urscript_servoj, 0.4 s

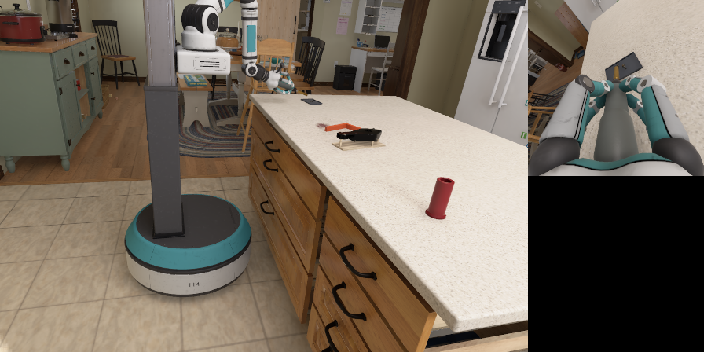R joints -46 52 123 -141 64 -7, 554 311 842, 92 14 -37, -36 -12 -93, 24, tips 0 -20 146, 20 -6 145, 12 17 146, -11 16 146, -18 -5 145. Torso joints 680. Base. Camera -59 -1510 1184, 24 88 -41, 97 -24 6
servoj([-0.8067, 0.9001, 2.1411, -2.4604, 1.1161, -0.1294])
rq_move(216)
set_thumb([0.000, -0.020, 0.146])
set_index([0.020, -0.006, 0.145])
set_middle([0.012, 0.017, 0.146])
set_ring([-0.011, 0.016, 0.146])
set_little([-0.018, -0.005, 0.145])
set_torso([0.680])
set_base([0.000, 0.000, 0.0000])

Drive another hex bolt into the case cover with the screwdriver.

servoj([-0.7873, 0.9478, 2.0940, -2.4803, 1.1148, -0.1219])
rq_move(240)
set_thumb([0.001, 0.006, 0.129])
set_index([-0.019, 0.011, 0.107])
set_middle([-0.012, -0.019, 0.111])
set_ring([0.016, -0.017, 0.109])
set_little([0.017, 0.005, 0.117])
set_base([0.000, 0.000, -0.0003])
